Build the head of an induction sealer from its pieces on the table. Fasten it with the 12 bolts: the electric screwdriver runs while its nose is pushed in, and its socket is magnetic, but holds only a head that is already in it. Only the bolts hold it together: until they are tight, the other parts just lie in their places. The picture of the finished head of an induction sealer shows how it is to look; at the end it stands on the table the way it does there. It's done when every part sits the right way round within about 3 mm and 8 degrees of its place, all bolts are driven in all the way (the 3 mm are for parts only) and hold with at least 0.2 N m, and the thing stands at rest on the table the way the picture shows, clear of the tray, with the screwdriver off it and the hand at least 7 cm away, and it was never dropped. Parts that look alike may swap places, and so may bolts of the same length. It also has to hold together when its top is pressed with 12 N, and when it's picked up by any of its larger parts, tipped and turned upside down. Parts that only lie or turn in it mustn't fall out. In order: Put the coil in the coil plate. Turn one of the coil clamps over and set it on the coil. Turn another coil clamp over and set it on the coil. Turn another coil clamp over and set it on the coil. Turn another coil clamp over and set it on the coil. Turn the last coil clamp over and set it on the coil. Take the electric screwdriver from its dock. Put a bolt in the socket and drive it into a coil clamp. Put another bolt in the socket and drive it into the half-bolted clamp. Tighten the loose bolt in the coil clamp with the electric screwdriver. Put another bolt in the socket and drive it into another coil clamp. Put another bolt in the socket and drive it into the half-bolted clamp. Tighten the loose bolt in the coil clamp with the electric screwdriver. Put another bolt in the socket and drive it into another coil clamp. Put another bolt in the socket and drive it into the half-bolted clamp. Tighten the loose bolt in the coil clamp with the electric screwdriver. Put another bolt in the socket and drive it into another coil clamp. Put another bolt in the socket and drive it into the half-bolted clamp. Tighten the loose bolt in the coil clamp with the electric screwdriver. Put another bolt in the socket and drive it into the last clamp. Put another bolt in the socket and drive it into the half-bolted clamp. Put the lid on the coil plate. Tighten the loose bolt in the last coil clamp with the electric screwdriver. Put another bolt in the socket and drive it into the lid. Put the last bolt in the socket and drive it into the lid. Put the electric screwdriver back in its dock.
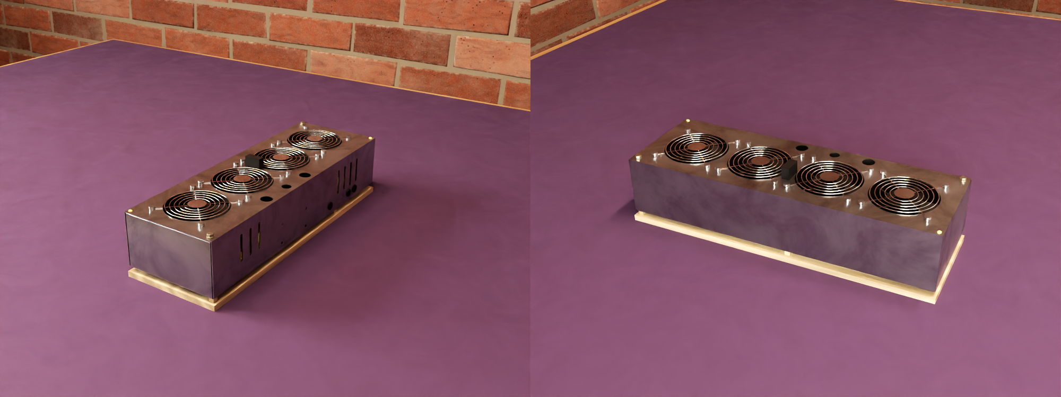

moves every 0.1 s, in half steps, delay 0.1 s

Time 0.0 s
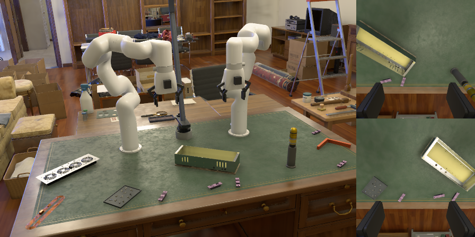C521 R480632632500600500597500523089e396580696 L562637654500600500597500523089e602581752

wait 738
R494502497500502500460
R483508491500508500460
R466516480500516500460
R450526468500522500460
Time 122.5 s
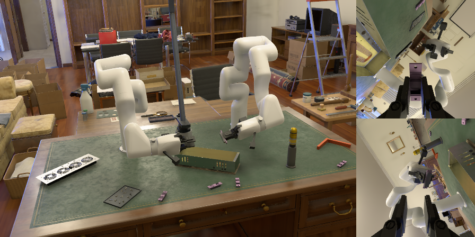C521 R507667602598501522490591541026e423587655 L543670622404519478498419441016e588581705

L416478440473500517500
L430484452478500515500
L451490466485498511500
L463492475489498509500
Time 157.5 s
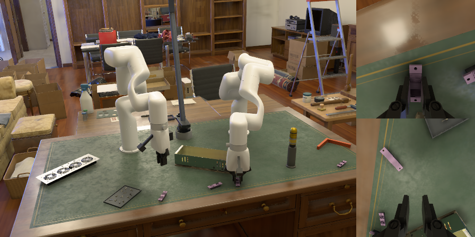C521 R473680587501600500447501585020e431578677 L557710590499600499400499508016e587599679

R523442501507482464506 L469434502493480541500
R531446501507474448500 L462428505494472559500
R533460502507470439500 L452432509497468573500
R538476502505468435500 L452432509500466581500
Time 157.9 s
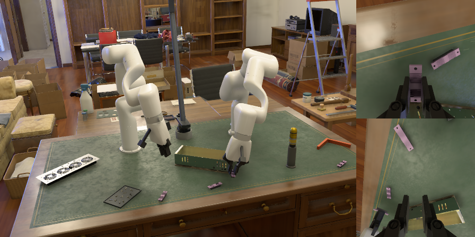C521 R479670588531595507436516575026e428577679 L549696590464593492407464492016e596593686

R536486498500472436500 L452434509502468581500
R536492498497474433500 L448432509506472584500e607534518
R534496499495476434500 L446430510509476585500
R531496498492480438500 L451428507511478585500
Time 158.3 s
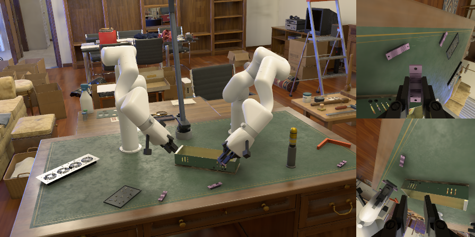C521 R487667588567573516436545562026e428579674 L539683592423561482444422474016e615598691

R531494498490482437500 L451426507514482586500
R531496498490484437500 L458434507515488576500
R531498498489486435500 L466442505515492567500
R538494499486490434500 L471452505510496554500
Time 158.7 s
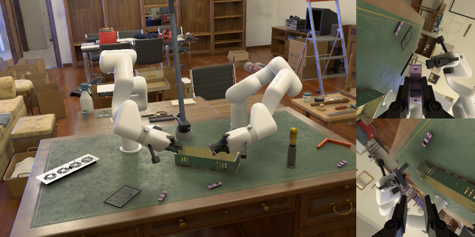C521 R493666588589540521455573551026e429583663 L530669594404517477493408462016e633616690

R541494500487494436500 L481470504506498536500
R553496505488494442500 L492484502504500519500
R562500509491498455500 L497494499502500508500
R563500510492500470500 L500500500
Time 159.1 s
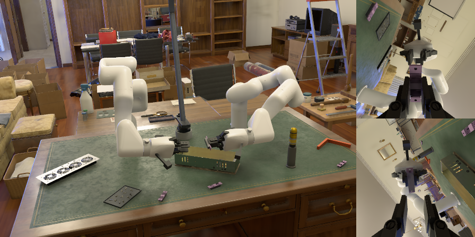C521 R504665588597506523484589542026e430590651 L527665594403501476509409459016e637624689

R544500509
R522500506
R512500505
hold
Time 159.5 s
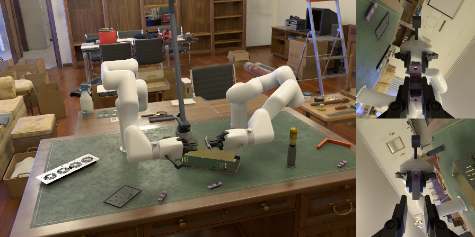C521 R510665590597501522490591541026e432591650 L527665594403501476510409459016e637624689

hold
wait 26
R504500500
R518500504502500499500
R533500509
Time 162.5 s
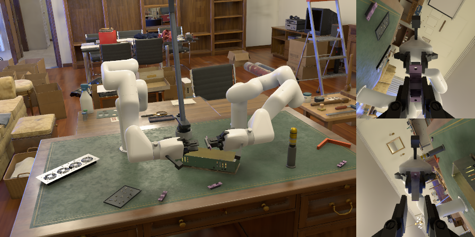C521 R511666590598501522490591541026e432591650 L527665594403501476509409459016e637624689

R542500513
R538500511
R531500510
R524500510
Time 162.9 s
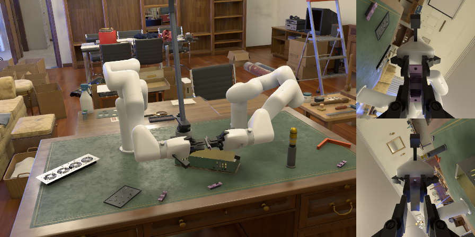C521 R519666592597501523490590542026e434591651 L527665594403501476509409459016e637624689

R510500501
hold
R500500500502500499474
hold
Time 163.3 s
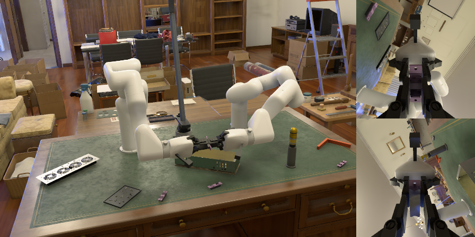C521 R520665593597500522490590542026e435591651 L527665594403501476510409459016e637624689

R500500500
hold
hold
L500498500498500501500
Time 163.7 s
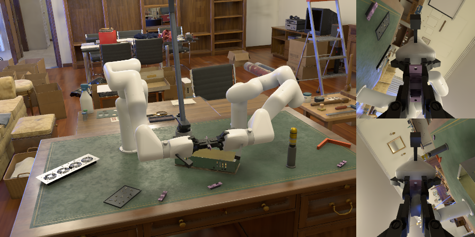C521 R520665593597500522490590542015e435591651 L527666594403501476509410458016e637624689

hold
R500502500500500500500
hold
hold
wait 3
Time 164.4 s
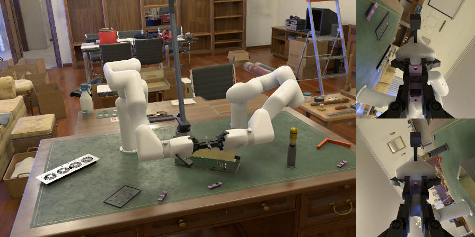C521 R520665593597500522491590542014e435591651 L527666594403501476510409459016e637624689

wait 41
L499498498500500500515
L499498498500500500509
L500500500
hold
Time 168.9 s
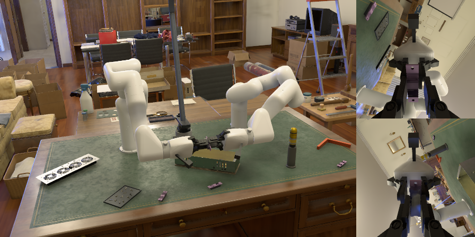C521 R520666593597500522490590542014e435591650 L527665594403501476509409459032e637624689

hold
hold
R496498500498500501500 L507500501
R486500499499500503500 L522502506
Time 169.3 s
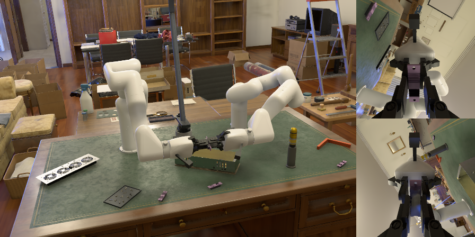C521 R520666593597500523490590542014e435591651 L528665594403500476510409459026e637624689

R480508509498500513500 L537502509
R483520530496500530500 L547502510
R494526559494500547500 L544494509
R499536579492500564500 L532484507
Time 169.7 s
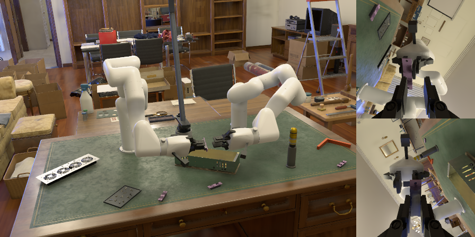C521 R517669598596518522474588540014e434586659 L536665596403501476510409459026e640622695

R495544590490502577500 L525472507503502498500
R493544589490504579500 L535464505510502494500
R492542587489504578500 L561470507521500488500
R489540582487506574500 L586480514529498482500
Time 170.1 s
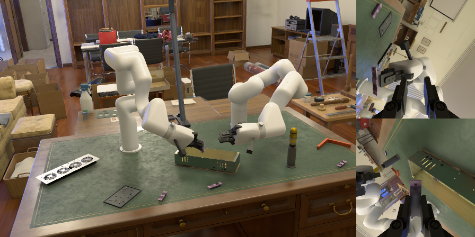C521 R515678616574565518434566536014e431577681 L544659598403506477506413452026e639613701

R491536578486504570500 L602492518537496477500
R492532571487504562500 L610502516541494475500e465428552
R492530567489506559500 L609502514541492475500
R493532566488506557500 L614504514541490475500
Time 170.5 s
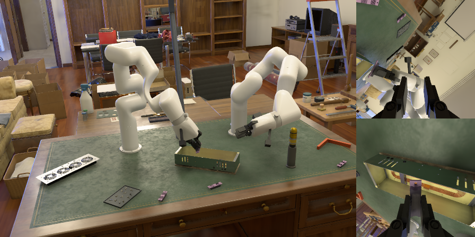C521 R513685631539591509413534535014e428576691 L565659601407529477496429430026e632598712

R492538564488504555500 L615502516540490473500
R491550565489504554500 L613504517540488473500
R491556553491504544500 L615502516540484473500
R495558532494502526500 L616504515537482472500
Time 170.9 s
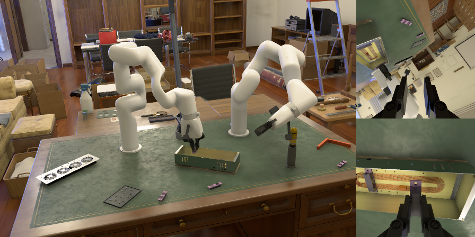C521 R512694644505600501407504536014e433576688 L588659605416551479493452412026e623590716

R497552511497502511500 L616506515535482473500e484490500
R499540503 L615506518535480473500
R501524502500500500500 L618506518534478471500
L614500519532478471500
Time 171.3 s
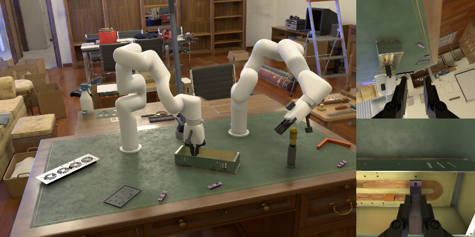C521 R511703645500600500407500537014e438578683 L612660609431570483500476403026e619587716

L614502519530476472500
L617504521530472472500e503504494
R500500500 L616504522527472471500
L616504519526470469500
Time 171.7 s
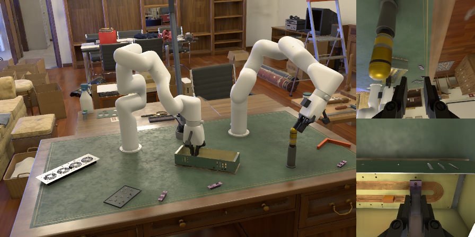C521 R511703645500600500407500537014e438578683 L636661613449585488516495401026e619588714

L615502516524470468500
L611504513522470469500
L614508514519468469500
L612514515519466469500e514514483
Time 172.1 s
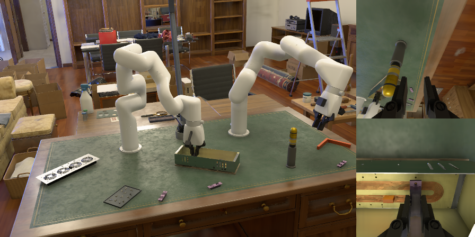C521 R511703645500600500407500537014e438578683 L659661617470595493538505407026e620590710

L606528514515468469500
L599546513513472470500
L586566509510476474500
L569584509507480480500
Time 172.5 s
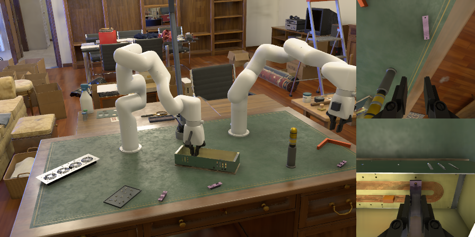C521 R511703645500600500407500537014e438578683 L680669620491600498557504418026e624593707

L553602509505484484500
L533608506502490487500e525524491
L518602499500494491500
L508596498
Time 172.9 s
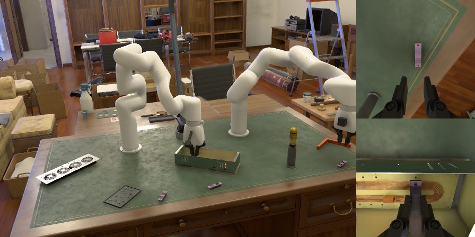C521 R511703645500600500407500537014e438578683 L688689621499600501565501424026e628599704

L503574496
L498552497
L499532498
hold
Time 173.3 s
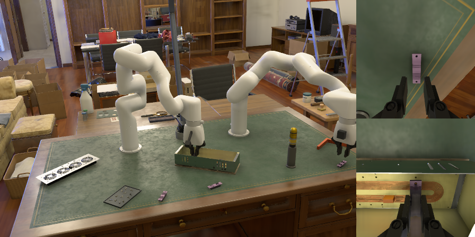C521 R511703645500600500407500537014e438578683 L689701621500600500565500424026e631602702

L497506499
hold
hold
hold
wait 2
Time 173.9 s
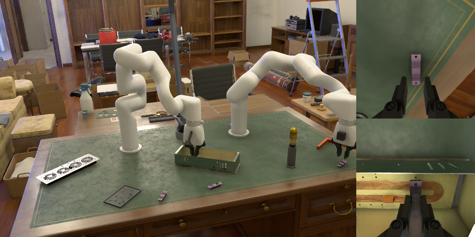C521 R511703645500600500407500537014e438578683 L688701621500600500565500424026e631602702

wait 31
R500504500
R501514502498500501500
R499522503
R500522504
R501516502
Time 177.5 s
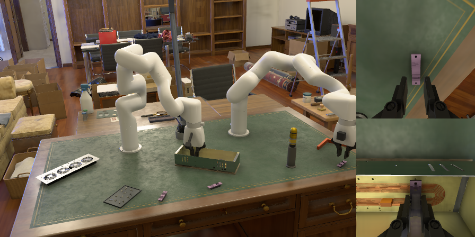C521 R511707645499600499407500537014e440579681 L688701621500600500565500424026e631602702

R501510502
R497506499
hold
R497504499
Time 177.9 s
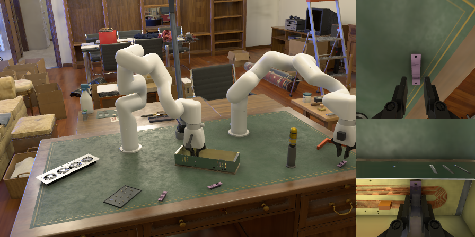C521 R511708646500600499407500536014e440579680 L689701621500600500565500424026e631602702

R498504497
hold
R495504496
hold
R495504496
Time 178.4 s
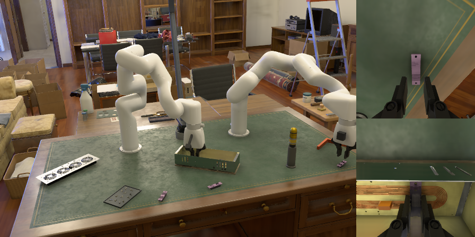C521 R511708645500600499407500536014e440579680 L688701621500600500565500424026e631602702

hold
R497504499
R500504504
hold
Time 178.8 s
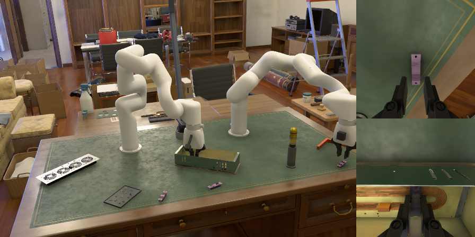C521 R511708645500600499407500537014e440579680 L689701621500600500565500424026e631602702

hold
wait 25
R500502504
R501502506
hold
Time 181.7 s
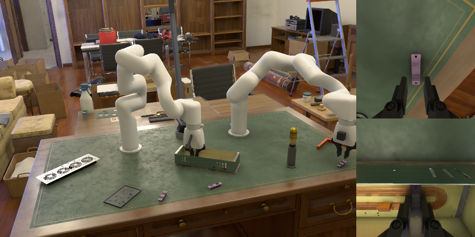C521 R511708645500600499407500537014e440579680 L689701621500600500565500424026e631602702

R500502504498500501514
R499502503498500501505
hold
R501500497
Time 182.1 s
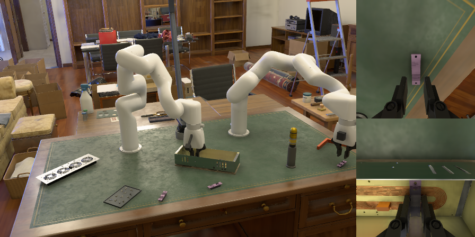C521 R511708646499600498407500537025e440579680 L689701621500600500565500424026e631602702

hold
hold
hold
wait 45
L500508500
